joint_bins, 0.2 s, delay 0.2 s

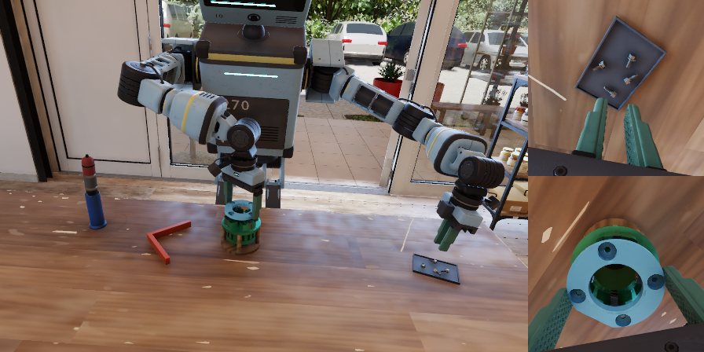R joints 115 9 -107 87 -87 74 -63, 478 7 121, -1 0 -100, -63 -78 1, 93. L joints 82 55 -55 55 80 -88 -96, 545 532 90, -1 -15 -99, 100 -2 -1, 19. Torso joints 439. Base. Camera 1282 64 609, -90 0 -44, -3 100 5

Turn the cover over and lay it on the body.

128 128 128 128 128 128 128 191 127 119 126 110 122 136 115 44 128 128 128 128
